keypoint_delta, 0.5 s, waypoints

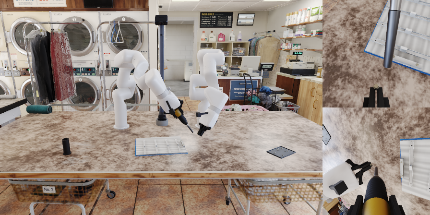R 96 376 1223, 56 79 26, -82 56 8, 36. L 250 520 1281, -52 82 -24, -45 -2 89, 2. Camera 627, 0 27 96, 100 0 0

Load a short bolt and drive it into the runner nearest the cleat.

R499499500472520503531480497 L481501495501498495496497503
